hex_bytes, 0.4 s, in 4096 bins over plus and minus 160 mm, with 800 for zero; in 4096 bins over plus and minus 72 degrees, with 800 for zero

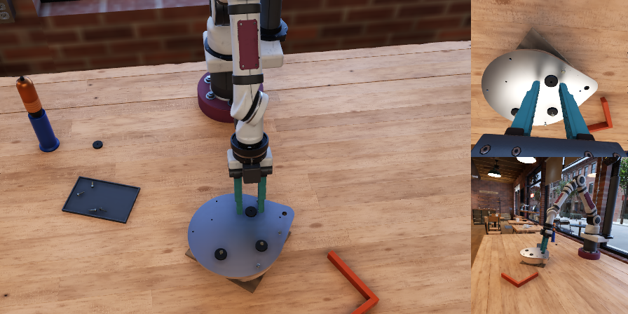R 31 870 595, 3 98 -20, 100 -1 10, 32. Camera 954, 0 77 64, 100 0 0

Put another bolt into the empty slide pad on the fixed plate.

8545B070C848838AD8D3D
